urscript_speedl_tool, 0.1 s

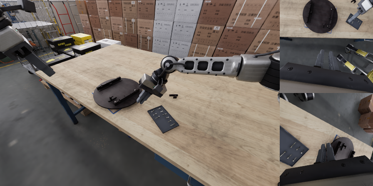R 3 358 372, -54 84 -5, -84 -54 -2, 6. L -278 161 299, 25 94 24, 70 0 -71, 16. Base. Head -13 40. Camera 468, 0 64 77, 100 0 0

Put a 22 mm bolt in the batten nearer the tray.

speedl(in_tool([-0.058, 0.077, 0.036, 0.20, -0.27, -0.62]), a=5) # right
rq_move(250) # right
speedl(in_tool([0.000, 0.000, 0.000, 0.00, 0.00, 0.00]), a=5) # left
rq_move(218) # left
set_base([0.000, 0.000, 0.00])
set_head([0.00, 0.00])
